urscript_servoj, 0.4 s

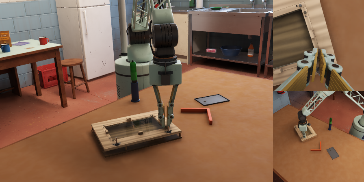R joints 101 46 89 -1 43 11, -143 -859 58, -2 -4 -100, 93 -36 0, 5. Torso joints 5. Base. Camera -535 -1809 574, 26 90 -35, 95 -30 -5
servoj([1.7673, 0.7968, 1.5551, -0.0142, 0.7448, 0.1862])
rq_move(248)
set_torso([0.005])
set_base([0.000, 0.000, 0.0000])

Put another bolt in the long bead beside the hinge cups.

servoj([1.7684, 0.7982, 1.5569, -0.0140, 0.7417, 0.1850])
rq_move(226)
